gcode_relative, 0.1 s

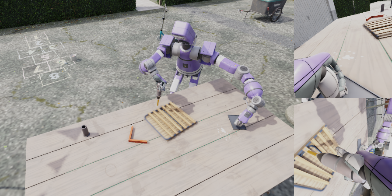R 656 -26 222, 74 25 -63, -56 75 -36, 0, tips 70 93 79, 21 38 85, 5 39 74, -12 43 47. L 516 534 19, -7 -31 -95, -97 22 0, 0, tips 18 -41 105, 19 -54 107, 6 -44 65, -10 -42 58. Base. Camera 1641 343 1063, -69 -33 -64, -42 91 -1

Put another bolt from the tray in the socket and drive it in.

T2 G91 G1 X-0.7 Y0.7 Z1.3
T2 M100 (middle) 0.0 -0.6 1.1
